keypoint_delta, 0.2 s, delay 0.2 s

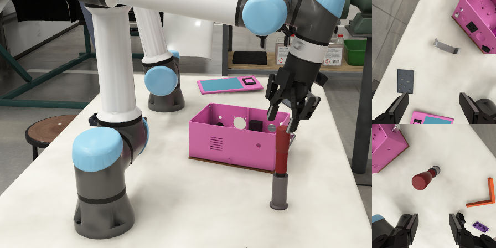R 214 419 1046, -27 96 3, 57 18 -80, 56. L 310 408 1725, 0 100 0, -93 0 -37, 85. Camera 690, -1 38 93, 100 2 0

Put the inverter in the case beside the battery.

R474528416509506493496495483 L500500500500500500500500500
